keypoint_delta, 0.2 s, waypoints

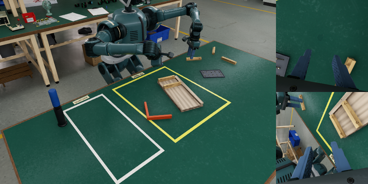R 122 547 1030, 34 64 69, 2 73 -68, 36. L 373 689 1356, -8 100 -3, -18 2 98, 42. Base. Camera 1535, -1 60 80, 100 1 0

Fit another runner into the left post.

R500500500500500500500500500 L527504536511499506507501505
